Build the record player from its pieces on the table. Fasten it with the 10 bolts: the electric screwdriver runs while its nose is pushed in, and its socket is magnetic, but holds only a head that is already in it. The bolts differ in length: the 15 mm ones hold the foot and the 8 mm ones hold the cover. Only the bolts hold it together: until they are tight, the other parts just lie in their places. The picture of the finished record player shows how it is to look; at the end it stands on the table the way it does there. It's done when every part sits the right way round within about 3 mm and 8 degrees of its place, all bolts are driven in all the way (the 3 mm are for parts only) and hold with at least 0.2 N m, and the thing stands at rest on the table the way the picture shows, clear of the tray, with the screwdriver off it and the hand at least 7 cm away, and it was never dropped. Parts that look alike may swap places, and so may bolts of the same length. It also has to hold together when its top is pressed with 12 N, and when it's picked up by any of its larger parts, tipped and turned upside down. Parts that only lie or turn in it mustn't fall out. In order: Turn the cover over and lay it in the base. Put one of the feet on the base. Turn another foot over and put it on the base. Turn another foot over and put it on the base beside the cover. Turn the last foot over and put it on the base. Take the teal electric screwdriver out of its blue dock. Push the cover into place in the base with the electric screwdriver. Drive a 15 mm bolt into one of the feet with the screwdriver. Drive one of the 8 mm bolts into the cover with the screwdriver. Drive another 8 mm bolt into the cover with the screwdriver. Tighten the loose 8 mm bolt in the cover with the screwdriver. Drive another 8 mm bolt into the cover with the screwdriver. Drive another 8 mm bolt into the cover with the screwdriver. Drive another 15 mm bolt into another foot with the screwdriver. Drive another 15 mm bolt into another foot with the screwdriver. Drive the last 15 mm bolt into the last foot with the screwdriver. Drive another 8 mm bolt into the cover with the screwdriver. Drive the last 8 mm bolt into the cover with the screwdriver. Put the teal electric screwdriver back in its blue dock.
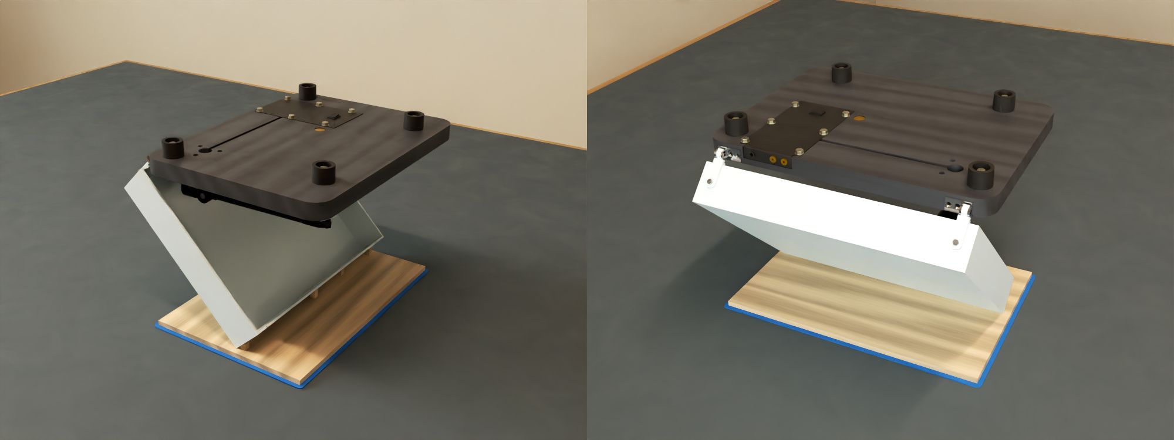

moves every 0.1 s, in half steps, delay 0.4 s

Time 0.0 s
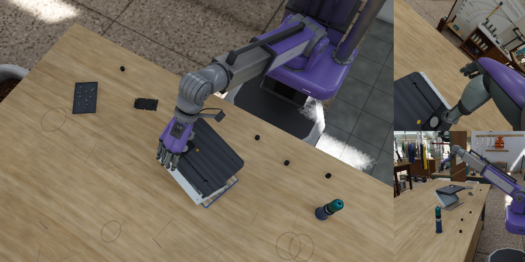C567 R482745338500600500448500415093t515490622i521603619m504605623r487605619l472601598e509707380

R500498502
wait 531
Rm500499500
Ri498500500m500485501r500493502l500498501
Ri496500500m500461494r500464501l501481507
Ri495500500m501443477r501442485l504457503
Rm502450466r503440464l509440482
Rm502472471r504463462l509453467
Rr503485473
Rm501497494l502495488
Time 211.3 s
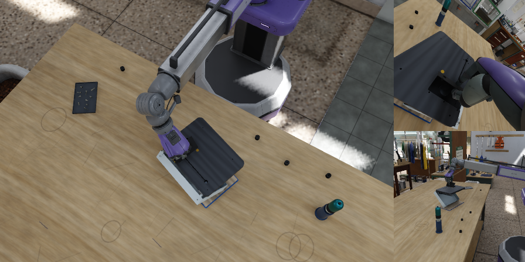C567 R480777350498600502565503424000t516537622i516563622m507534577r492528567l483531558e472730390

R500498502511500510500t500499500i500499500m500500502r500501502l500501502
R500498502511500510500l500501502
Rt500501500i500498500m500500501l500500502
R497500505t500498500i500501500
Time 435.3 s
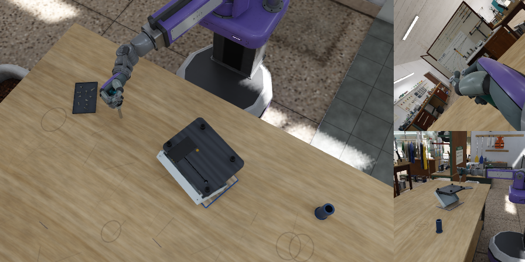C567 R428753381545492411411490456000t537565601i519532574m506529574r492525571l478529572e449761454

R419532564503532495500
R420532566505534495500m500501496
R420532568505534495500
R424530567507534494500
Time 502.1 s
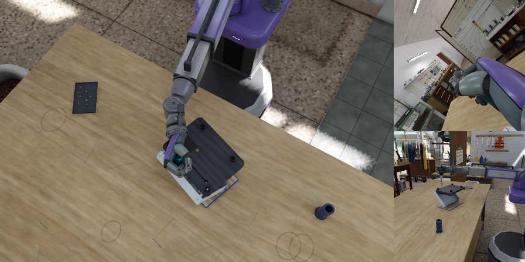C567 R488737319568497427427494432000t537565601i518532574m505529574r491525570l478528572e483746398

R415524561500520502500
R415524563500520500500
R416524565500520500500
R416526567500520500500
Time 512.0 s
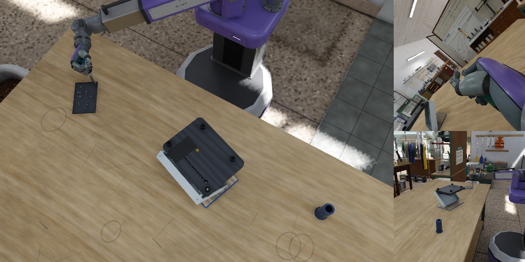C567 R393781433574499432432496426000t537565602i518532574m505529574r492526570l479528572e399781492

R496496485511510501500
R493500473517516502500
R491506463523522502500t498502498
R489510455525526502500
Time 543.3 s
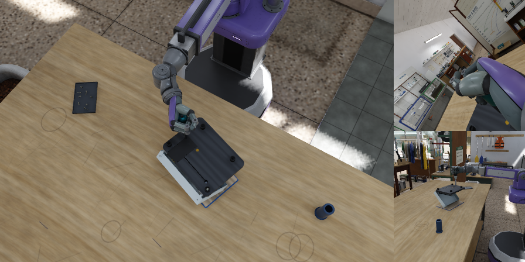C567 R496740354587500450450494413000t536565602i518532574m506529574r491526569l480527571e477747426

Rr498503484
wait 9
Rr499503484
hold
hold
R499500502
R499502502
hold
R499502502
hold
hold
hold
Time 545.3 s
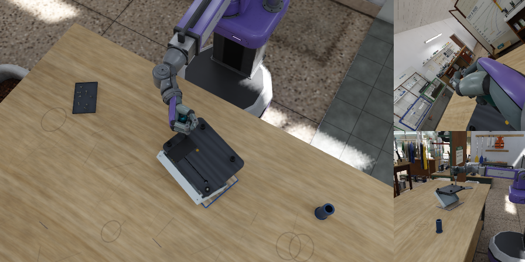C567 R496740354587501450450494413000t536565602i518532574m506529574r492526569l480527571e477747426

Rt498502499
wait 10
Rt499501499r499503485
hold
hold
hold
R499502502t498501500
hold
hold
hold
Rt499501500
hold
hold
hold
hold
hold
hold
hold
Rr499503484
R497500503
R497496503
R499490502
R499482502
R499474502
R499474504
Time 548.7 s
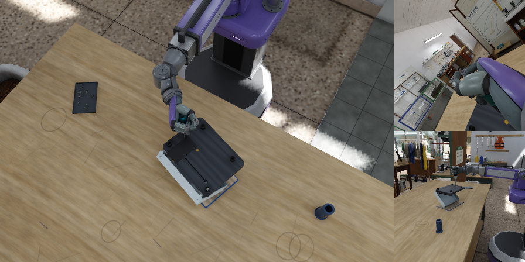C567 R496740354587501450451494413000t536565602i518532574m506529574r492526569l480528571e477747426

R499480504
R499488502
hold
hold
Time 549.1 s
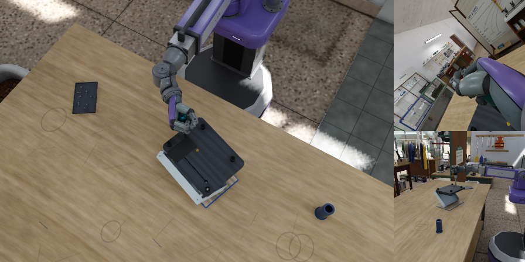C567 R496738354587500450450494413000t536565602i518532574m506529574r492526569l480527571e477745426

hold
hold
hold
hold
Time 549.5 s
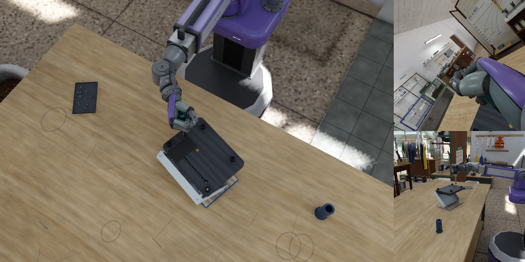C567 R496735354587500450450494413000t536565602i518532574m506529574r492526569l480527571e477743426

hold
hold
hold
Rl502499477
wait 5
Rl503499477
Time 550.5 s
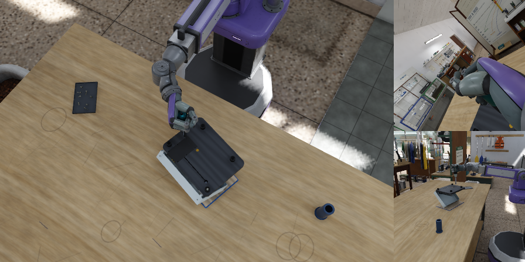C567 R496735354587500450450494413000t536565602i518532574m506529574r492526569l480527571e477743426

hold
Rt498502499
Rl503499476
hold
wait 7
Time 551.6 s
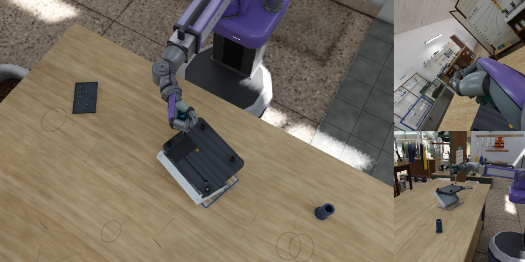C567 R496735354587500450450494413000t536565602i518532574m506529574r492526569l480527571e477743426

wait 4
Rt499501499
hold
hold
hold
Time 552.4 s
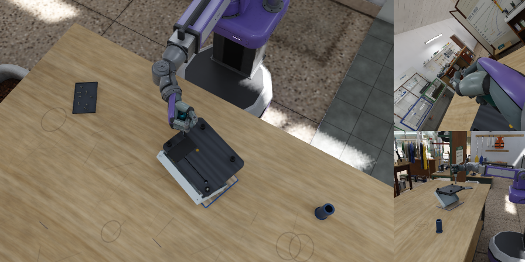C567 R496735354587500450450494413000t536565602i518532574m506529574r492526569l480527571e477743426

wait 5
Rt498501500
hold
hold
Rt499501500
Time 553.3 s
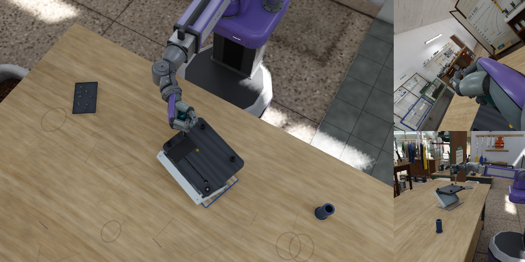C567 R496735354587500450450494413000t536565601i518532574m506529574r492526569l480527571e477743426

hold
hold
hold
hold
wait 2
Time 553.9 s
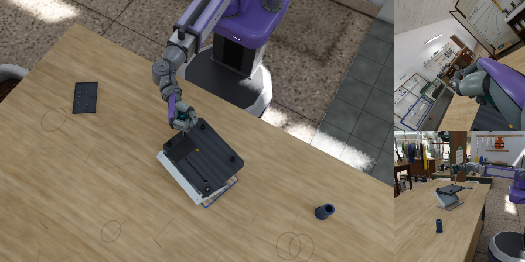C567 R496735354587500450450494413000t536565602i518532574m506529574r492526569l480527571e477743426

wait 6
Rt498502499
hold
hold
Rt499502499
hold
hold
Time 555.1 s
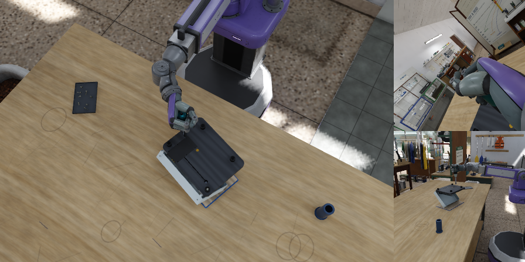C567 R496735354587500450450494413000t536565602i518532574m506529574r492526569l480527571e477743426

hold
hold
hold
hold
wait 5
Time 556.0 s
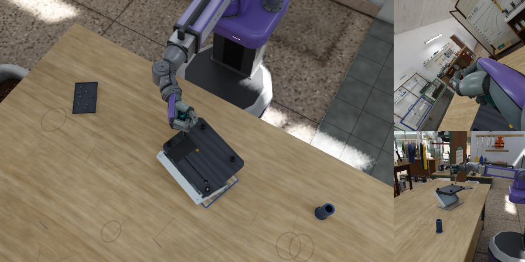C567 R496735354587500450450494413000t536565602i518532574m506529574r492526569l480527571e477743426

hold
hold
hold
hold
hold
hold
hold
Rt498501500
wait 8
Rt499502499
hold
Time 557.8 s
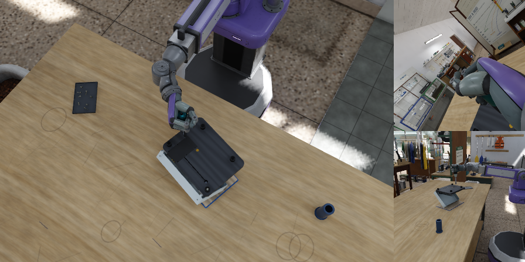C567 R496735354587500450450494413000t535565602i518532574m506529574r492526569l480527571e477743426

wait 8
R499498502
R499500502
hold
R500500502
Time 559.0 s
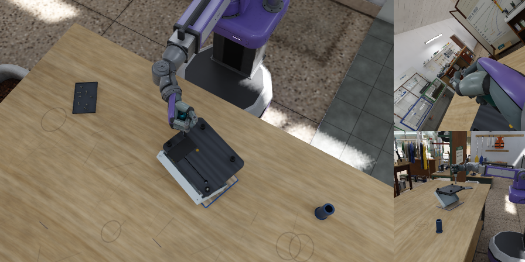C567 R496735354587500450450494413000t536565602i518532574m506529574r492526569l480527571e477743426

R500500502
R499502502
R499504502
R499504502
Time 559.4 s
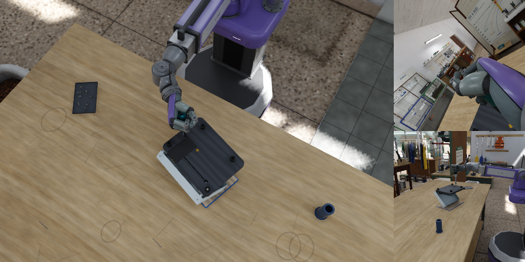C567 R496736354587500450450494413000t536565602i518532574m506529574r492526569l480527571e477743426

R500504502
R499502504
R501502504
R499504502
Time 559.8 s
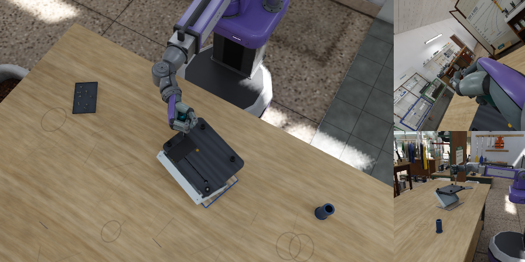C567 R496737354587500450450494413000t536565602i518532574m506529574r492526569l480527571e477744426

R500504502t498501499
R500504502
R500500502
R499500502
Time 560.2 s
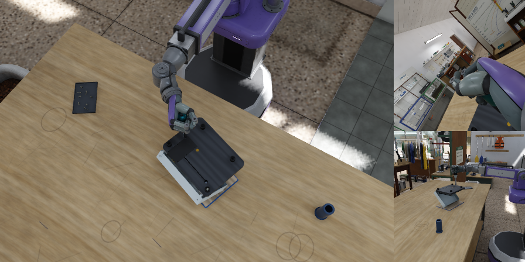C567 R496738354587500450450494413000t536565602i518532574m506529574r492526569l480527571e477745426

hold
hold
R500498502
R501500504
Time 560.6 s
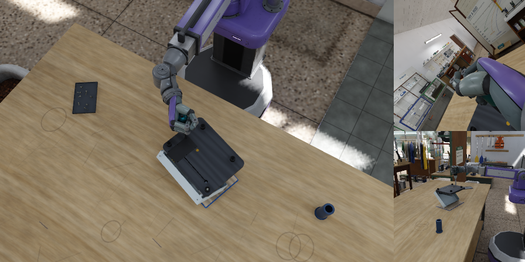C567 R496739354587500450450494413000t535565601i518532574m506529574r492526569l480527571e477746426

R499502504
hold
R499500502
hold
hold
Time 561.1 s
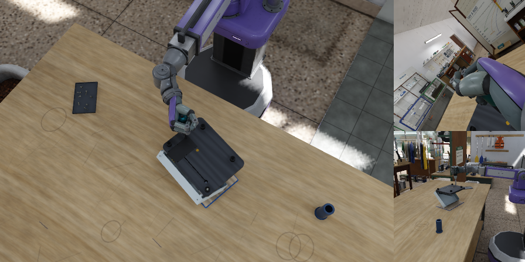C567 R496740354587500450450494413000t535565601i518532574m506529574r492526569l480527571e477746426

R499498502
hold
Rt499501500
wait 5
Rt499502499
hold
hold
hold
Rl502499477
hold
hold
R499500502r498503484
R499502502
R499506502
R499508502l503499476
R499508502r499503484
hold
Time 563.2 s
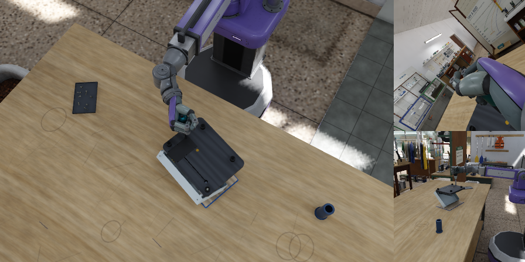C567 R496740354587500450450494413000t536565602i518532574m506529574r492526569l480527571e477747426

hold
Rt498501499
hold
hold
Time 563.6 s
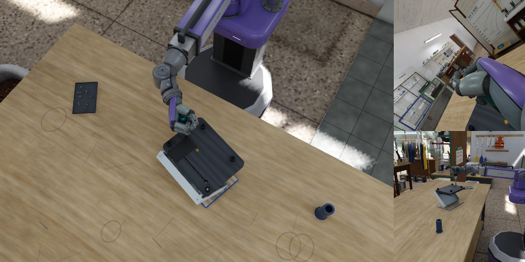C567 R496741354587501450451494413000t536565602i518532574m506529574r491526569l480527571e477747426

hold
Rt498501500
hold
hold
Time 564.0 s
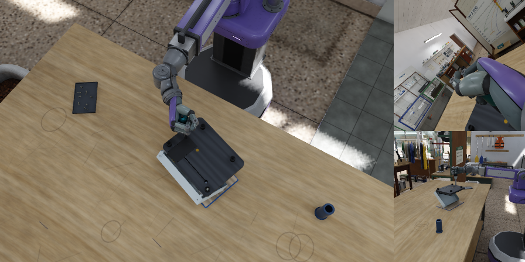C567 R496741354587501450451494413000t536565601i518532574m506529574r492526569l480528571e477747426

hold
hold
hold
Rt499502500l502499477
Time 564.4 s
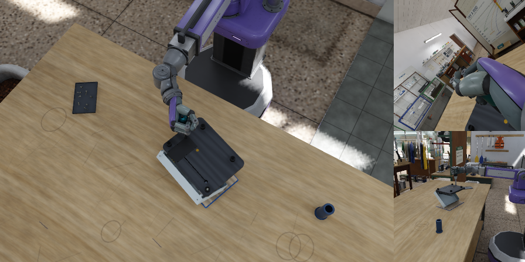C567 R496741354587501450451494413000t535565601i518532574m506529574r492526569l480528571e477747426

hold
hold
hold
hold
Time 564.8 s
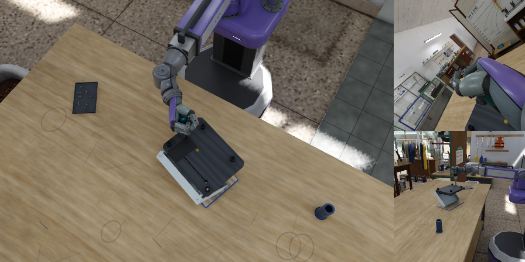C567 R496741354587501450451494413000t535565601i518532574m506529574r492526569l480528571e477747426

hold
hold
hold
hold
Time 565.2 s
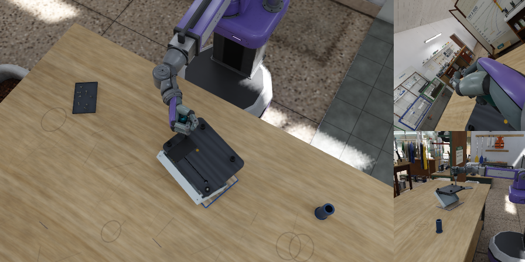C567 R496741354587501450451494413000t536565602i518532574m506529574r492526569l480528571e477747426

R499500502t499502498
R499496502
R499490502
R499480502t498502499
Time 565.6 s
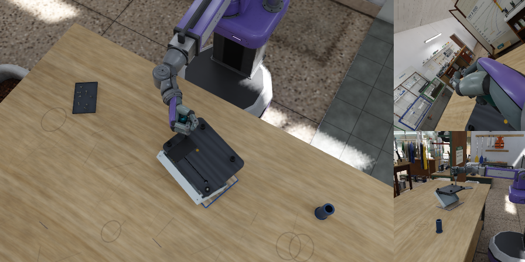C567 R496741354587501450451494413000t536565602i518532574m506529574r492526569l480528571e477747426

R499472504
R501472504
R500478502
hold
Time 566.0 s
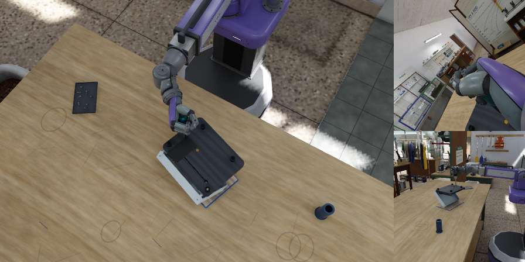C567 R496741354587501450451494413000t536566601i518532574m506529574r492526569l480527571e477747426

Rt499501500
hold
hold
hold
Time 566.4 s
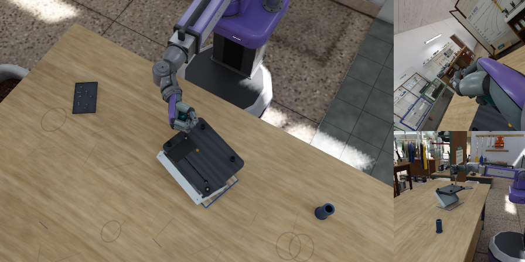C567 R496736354587500450450494413000t536566601i518532574m506529574r492526569l480527571e477744426

hold
hold
hold
hold
hold
hold
hold
hold
hold
hold
Rt498502499
hold
Rl503499476
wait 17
Rl502499477
hold
hold
Rt499501499
hold
Rl503499477
Rt499502499
hold
hold
Rr500503484
hold
hold
hold
